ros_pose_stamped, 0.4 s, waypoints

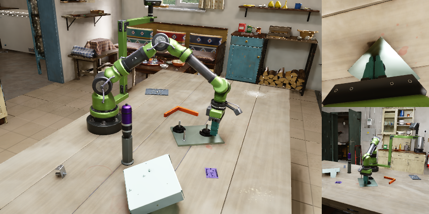R 488 138 791, -3 1 -100, -1 -100 -1, 6. Camera 668 -895 1361, -36 84 -41, 91 41 4
pose: {position: {x: 0.4877, y: 0.1378, z: 0.7906}, orientation: {x: -1.000, y: 0.004, z: 0.016, w: 0.003}}
gripper: {position: 0.0062}

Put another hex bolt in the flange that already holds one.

pose: {position: {x: 0.4856, y: 0.1367, z: 0.7876}, orientation: {x: -1.000, y: 0.004, z: 0.017, w: 0.000}}
gripper: {position: 0.0002}
